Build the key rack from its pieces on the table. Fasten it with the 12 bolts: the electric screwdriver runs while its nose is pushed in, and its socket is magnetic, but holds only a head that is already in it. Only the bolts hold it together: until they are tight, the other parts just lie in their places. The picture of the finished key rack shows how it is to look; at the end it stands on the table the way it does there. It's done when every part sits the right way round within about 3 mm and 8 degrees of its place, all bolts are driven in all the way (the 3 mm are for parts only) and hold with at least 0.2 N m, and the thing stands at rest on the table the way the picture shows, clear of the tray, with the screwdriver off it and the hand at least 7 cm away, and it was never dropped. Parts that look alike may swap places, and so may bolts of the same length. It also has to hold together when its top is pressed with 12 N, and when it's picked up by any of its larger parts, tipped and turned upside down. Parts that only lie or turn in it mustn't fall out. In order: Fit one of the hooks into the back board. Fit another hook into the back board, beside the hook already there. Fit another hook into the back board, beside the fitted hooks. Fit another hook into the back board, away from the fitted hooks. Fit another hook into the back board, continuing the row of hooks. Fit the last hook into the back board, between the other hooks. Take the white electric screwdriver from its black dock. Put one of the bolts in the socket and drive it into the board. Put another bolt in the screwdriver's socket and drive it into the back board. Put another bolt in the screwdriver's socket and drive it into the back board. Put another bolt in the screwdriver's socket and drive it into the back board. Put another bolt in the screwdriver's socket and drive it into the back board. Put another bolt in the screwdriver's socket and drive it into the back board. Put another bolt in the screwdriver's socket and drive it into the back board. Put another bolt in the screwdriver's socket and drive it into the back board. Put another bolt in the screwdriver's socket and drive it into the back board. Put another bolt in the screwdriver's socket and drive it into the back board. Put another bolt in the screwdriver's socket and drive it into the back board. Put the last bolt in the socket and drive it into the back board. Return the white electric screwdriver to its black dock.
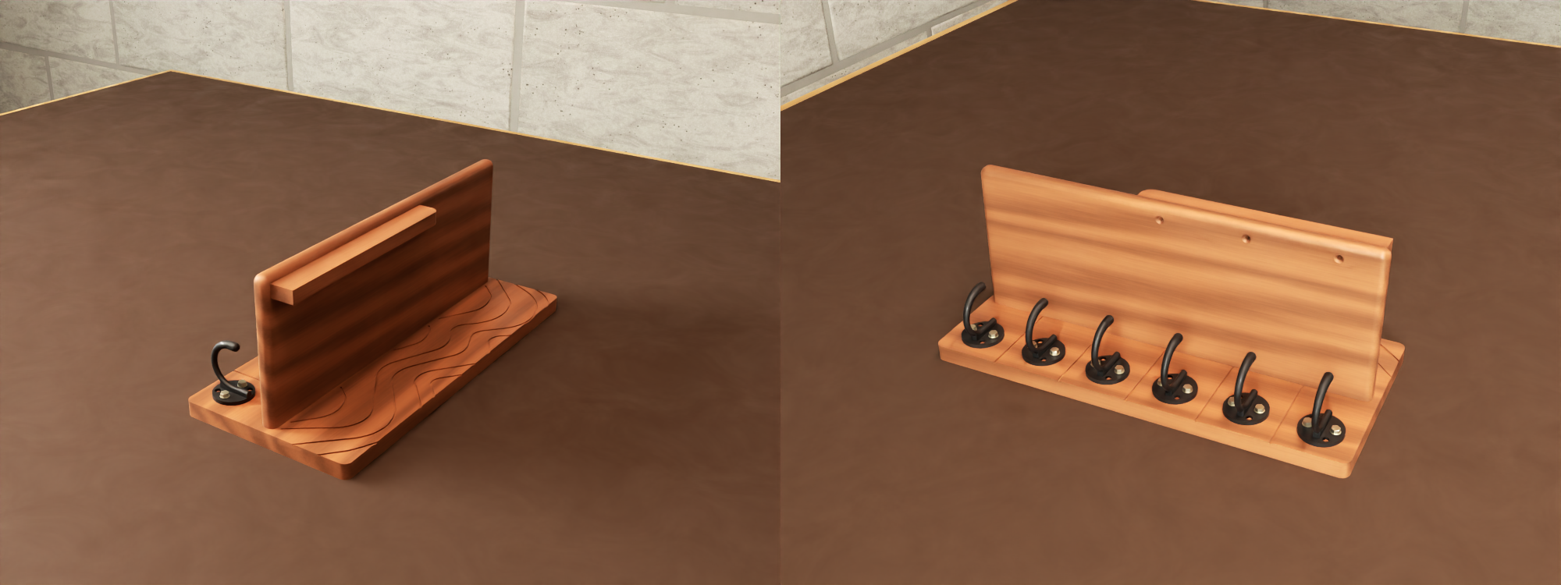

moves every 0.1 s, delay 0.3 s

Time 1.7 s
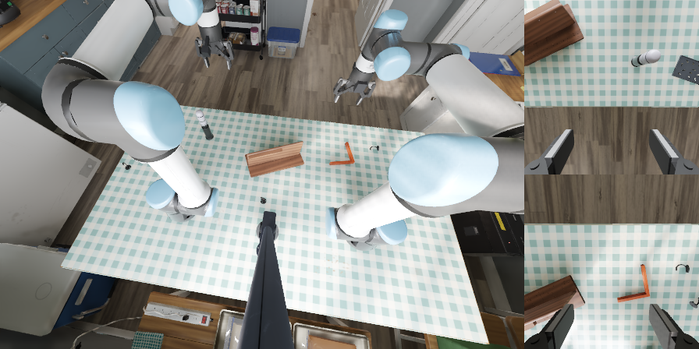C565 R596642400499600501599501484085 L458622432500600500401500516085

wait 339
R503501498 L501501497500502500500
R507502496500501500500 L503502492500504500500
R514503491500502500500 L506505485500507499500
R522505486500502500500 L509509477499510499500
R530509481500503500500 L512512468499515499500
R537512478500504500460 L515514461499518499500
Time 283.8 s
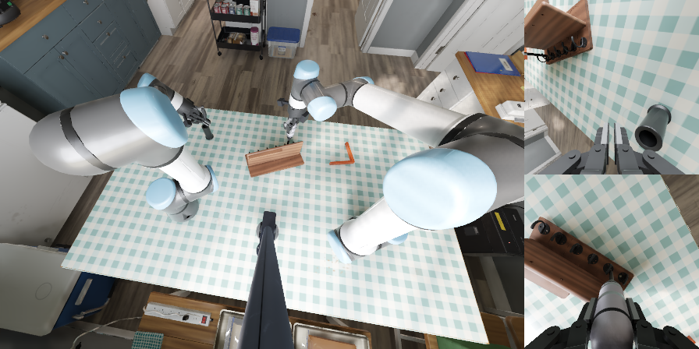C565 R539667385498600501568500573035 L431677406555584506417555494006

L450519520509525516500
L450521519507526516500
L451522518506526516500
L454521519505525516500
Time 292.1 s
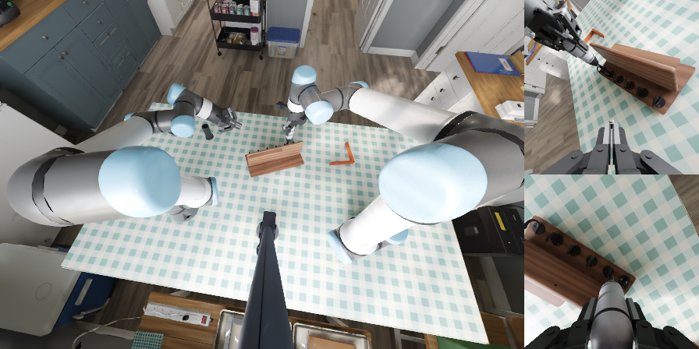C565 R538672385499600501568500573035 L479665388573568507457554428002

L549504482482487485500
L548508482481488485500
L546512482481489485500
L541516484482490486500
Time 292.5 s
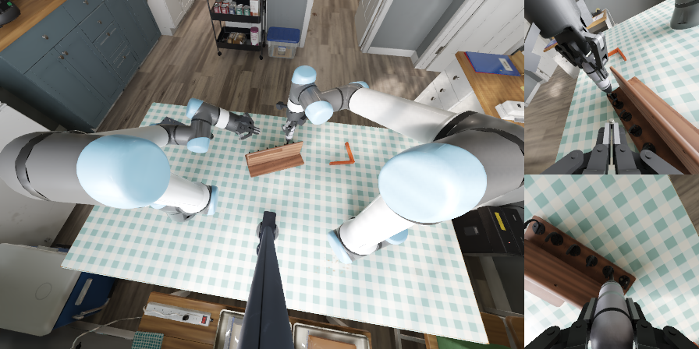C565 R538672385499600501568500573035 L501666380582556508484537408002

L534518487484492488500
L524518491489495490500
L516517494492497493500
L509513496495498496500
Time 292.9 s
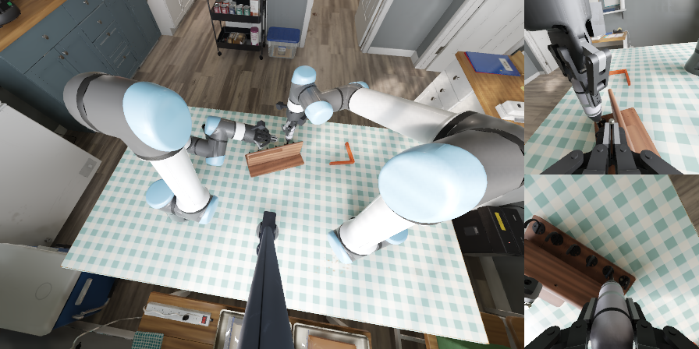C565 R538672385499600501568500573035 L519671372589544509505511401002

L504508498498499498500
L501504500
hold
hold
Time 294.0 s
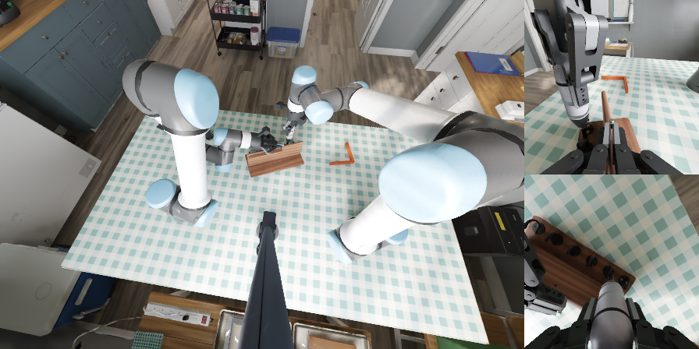C565 R538672385499600501568500573035 L525678370592537509510500400002

R500499500 L500500500
hold
hold
hold
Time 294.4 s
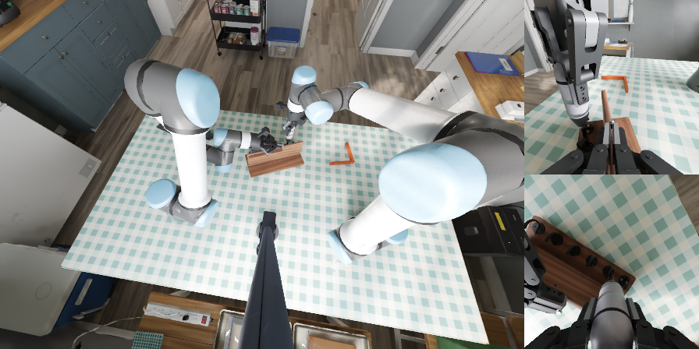C565 R538672385499600501568500573035 L525678370593537509510500400002

hold
hold
hold
R500500500
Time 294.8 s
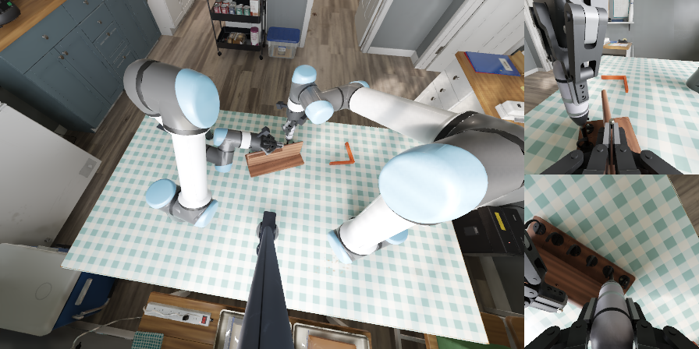C565 R538671385499600501568500573035 L525678370592537509510500400002

R500497500 L500501501
R500494500
R500489500
R500483500
R500478501
R500475501
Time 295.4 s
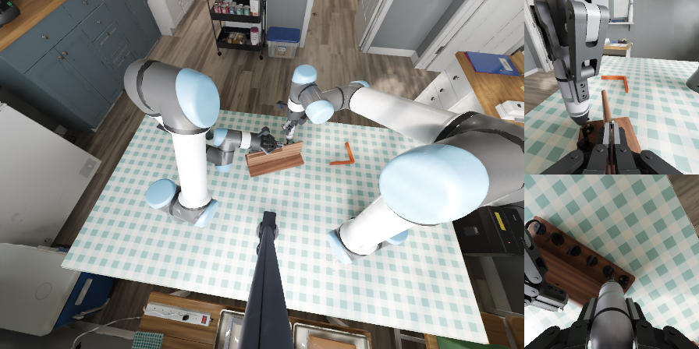C565 R538671385499600501568500573035 L525678370593537509510500400002

R500476500
R499482500
R500488500
R500494501
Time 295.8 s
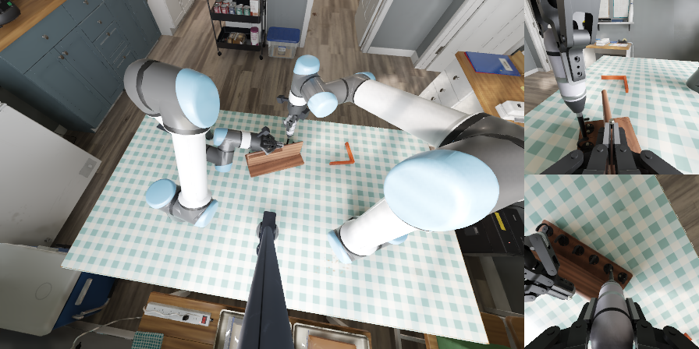C565 R538662385498600501568500573035 L525678370592537509510500400002

hold
R500499500
hold
hold
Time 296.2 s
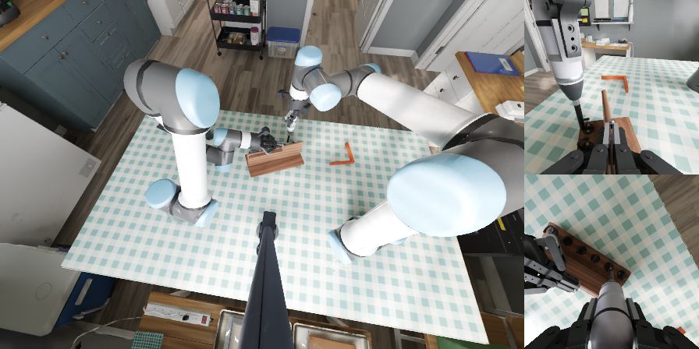C565 R538656385498600501568500573035 L525678370592537509510500400002

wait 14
R499495499500501500500 L500499500500500500500
R498490497500502500500 L499497501500500499500
R495480495500505500500 L497493502500500497500
R492472493500508500500 L495490504501500495500
R487462489500511500500 L494489505501500493500
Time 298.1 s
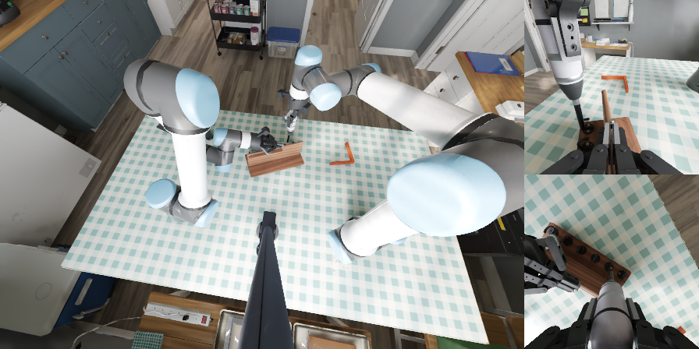C565 R538656385499600501569500573035 L525678370592537509510500400002

R484455486500513500500 L494490505501501493500
R483455486500513500500 L495491504501501493500
R484464487500512500500 L495494504500500494500
R487475490499510500500 L497497503
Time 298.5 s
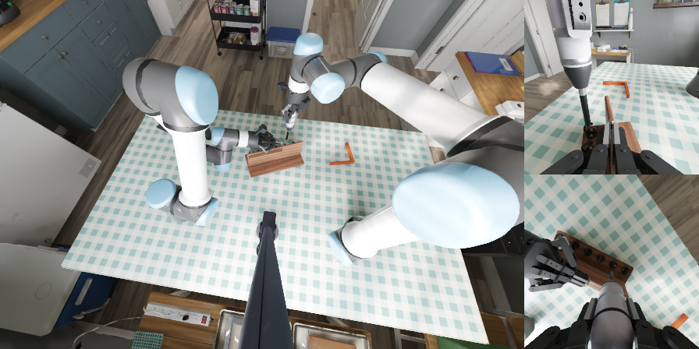C565 R534645382499600501577500564035 L523674372595531510510500401002

R490484492499507500500
R494493496
R497499498500501500500
R499502500
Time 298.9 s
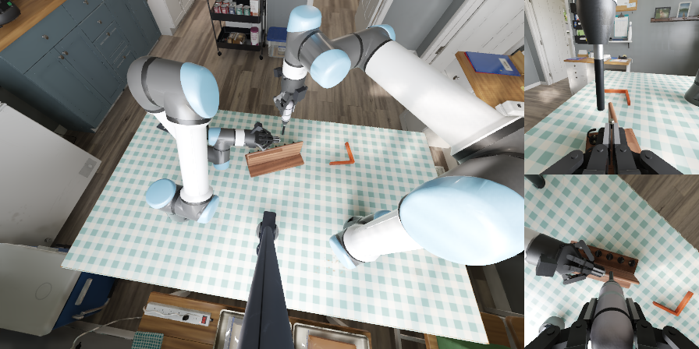C565 R527629376499600502587500549035 L521671373597524509510500400002

hold
hold
hold
hold
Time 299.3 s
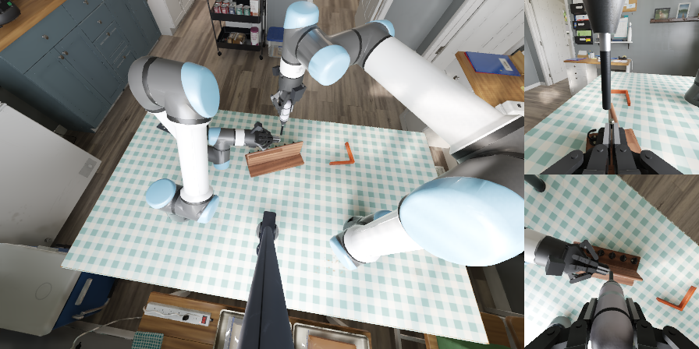C565 R526628375499600501589500547035 L521671373597524509510500400002

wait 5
R499501498
R498503496
R498503496
R498503496
R498504497 L500499500
R499504499500498500500
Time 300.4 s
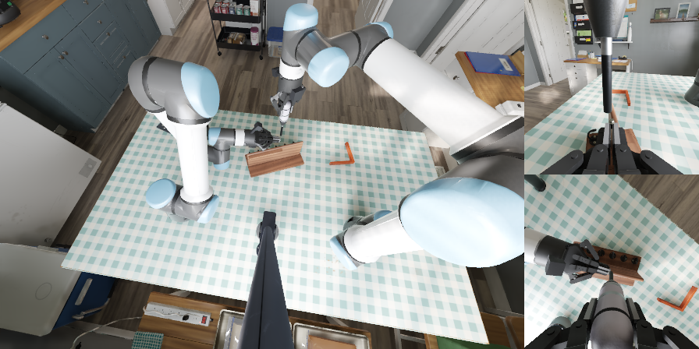C565 R525629374499600501588500547035 L521671373597524509510500400002

R500502500500497500500
R500501499500497500500
R500500499500497500500
R501500500500497500500
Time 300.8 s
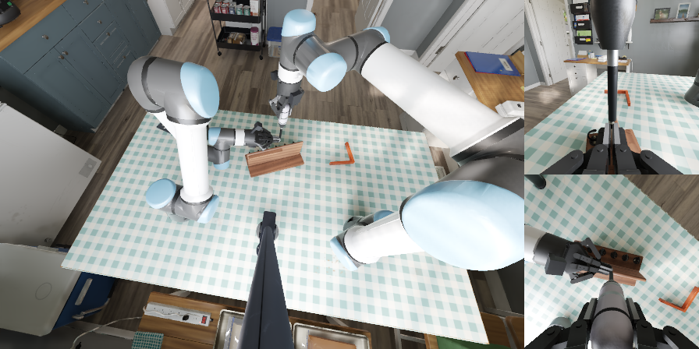C565 R525631373499600501588500548035 L521671373597524509510500400002

R501500502500497500500
R501500502500497500500
R499500501
R498499500
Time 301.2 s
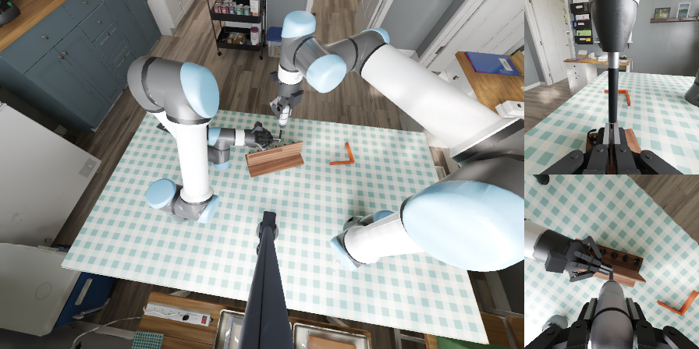C565 R525631373499600501586500552035 L521671373597524509510500400002

R499500500500504500500
R500501499500509501500
R501501499500512501500
R500499499500512500500
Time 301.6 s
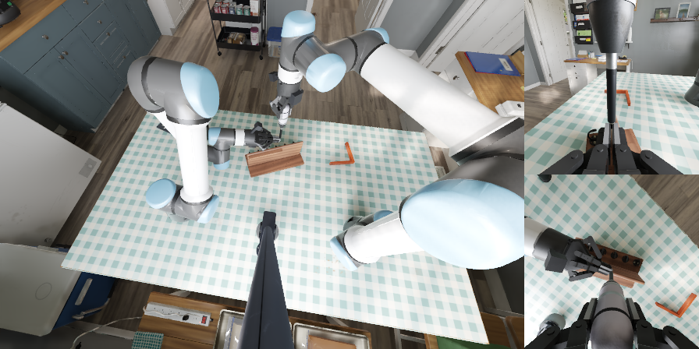C565 R525631373500600501584500554035 L521671373597524509510500400002

R500499500500508500500
hold
hold
hold
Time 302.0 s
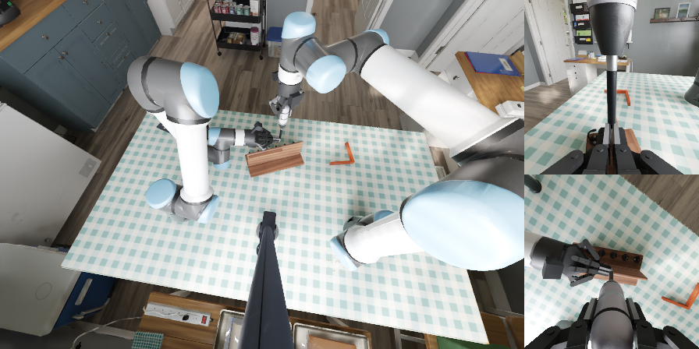C565 R525632373499600501592500540035 L521671373597524509510500400002

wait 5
L500500500501500500514
L500500500501500500504
hold
hold
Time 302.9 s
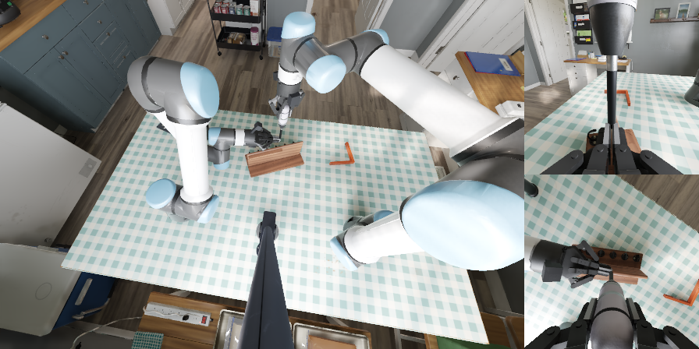C565 R525632373499600501593500538035 L521671373597524509510500400002

hold
hold
L499500500
L497500499
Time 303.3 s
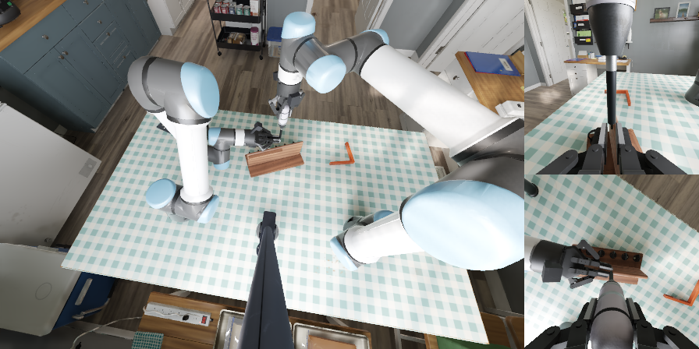C565 R525632373499600501593500538035 L521671373597524510510501400010

R501500502 L492500500
R503505504 L485498502502501502500
R505511507 L477497505505502505500
R506518509 L470496507508503507500
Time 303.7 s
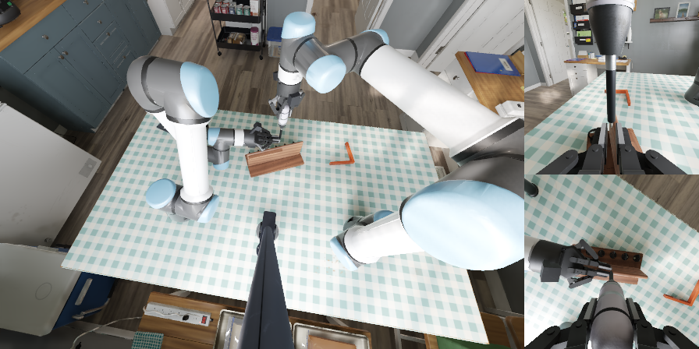C565 R525632373499600501592500538035 L520671373597524510510501400010

R507523510 L466497509510503509500
R508526510 L465498510511504511500
R507526509 L465498510511504512500
R506527508 L465498510511504513500
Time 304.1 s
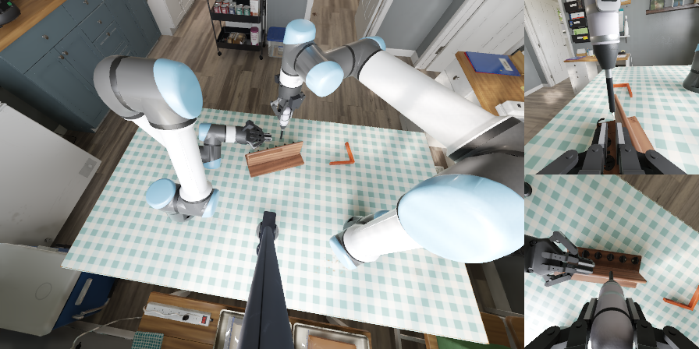C565 R527638377499600501592500538035 L509670376595529509506510401010

R506530508 L460499512513506515500
R506533508 L455499515514507517503
R506531507 L450500516515509518500
R505526504 L448502517515510518496
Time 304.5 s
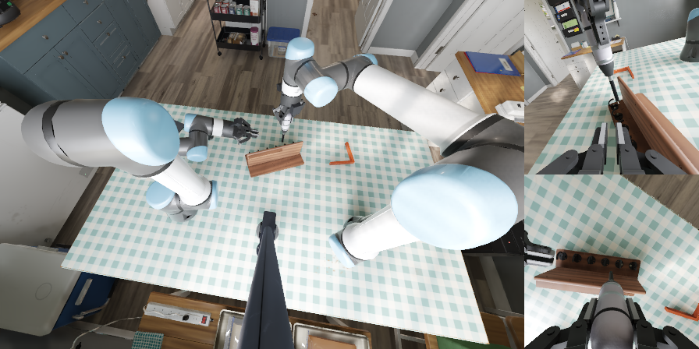C565 R530650381499600501592500538035 L494669381591540509497528404010

R503519502 L447504518515511518500
R501513500 L448505518514512518500
R501508499 L447507518513513518500
R501504500 L447508518513514518500
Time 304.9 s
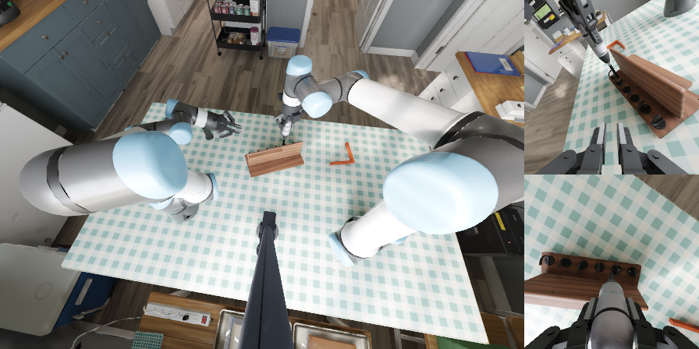C565 R532663383499600501592500538035 L472670388581557510477547415007

L448509519512514518500
R500500500 L449509519511515518500
L448511519510516518500
L447512520510516517500
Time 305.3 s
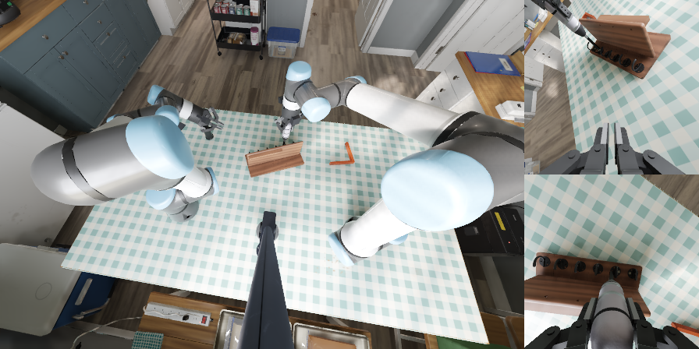C565 R533667383499600502592500538035 L450673396567573509450555433006

L448513520509516517500
L449514519508517517500
L449517519507518517500
L450518518507518517500
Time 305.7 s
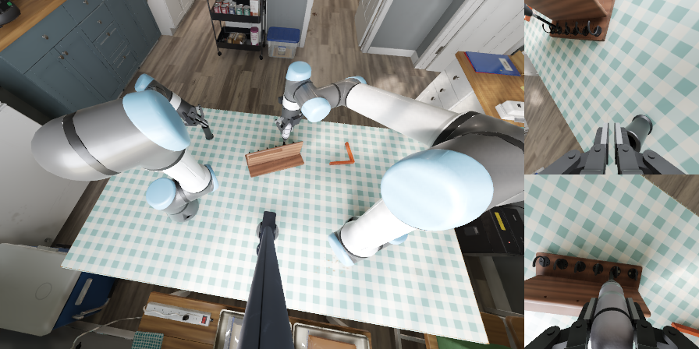C565 R533667383499600502593500538035 L428678405551586508424549457006

L450520517506519517500
L449522517504519517500
L450523517503518516500
L451523517503518516500
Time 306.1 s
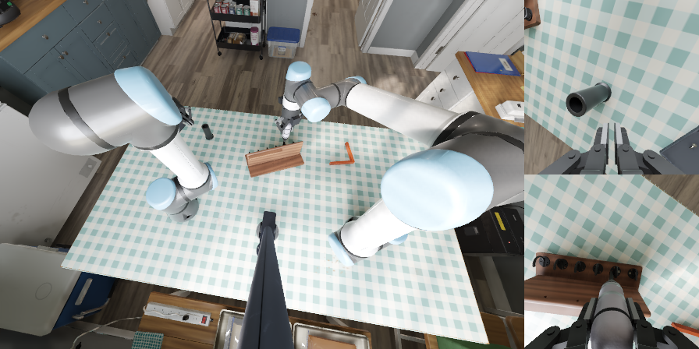C565 R533667383499600502593500538035 L406685412532595507407533485006

L459523515502516514500
L466523513502514512500
L476520510501510510500
L484517507501506507500
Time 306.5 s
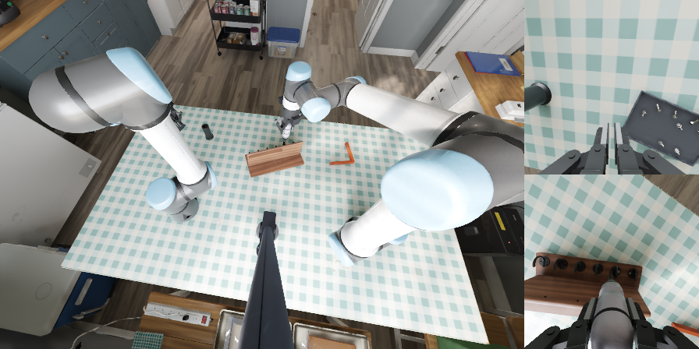C565 R533667383499600502593500538035 L386695419513599505402512513006

L492511504501503504500
L498508502
hold
L500501500500500501500
